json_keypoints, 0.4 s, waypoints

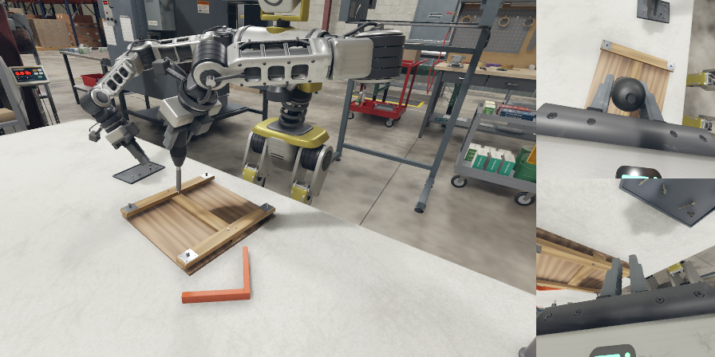R 421 -251 91, -30 41 -86, -71 -70 -9, 13. L 498 35 253, -5 -61 -79, -100 2 4, 36. Base. Camera 857 521 481, -73 -49 -48, -58 82 4
{"right": {"points": [456.8, -300.2, 194.5, 432.8, -239.4, 92.5, 409.8, -262.3, 89.5]}, "left": {"points": [503.3, 108.4, 348.6, 470.0, 36.0, 254.6, 525.7, 34.7, 252.4]}, "base": [0.0, 0.0, 0.000]}

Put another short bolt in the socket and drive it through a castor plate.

{"right": {"points": [439.5, -333.1, 166.5, 413.1, -298.1, 53.6, 397.6, -326.8, 53.0]}, "left": {"points": [555.4, 154.1, 340.5, 515.4, 101.7, 237.6, 559.2, 88.2, 237.7]}, "base": [-0.6, -0.1, 0.000]}
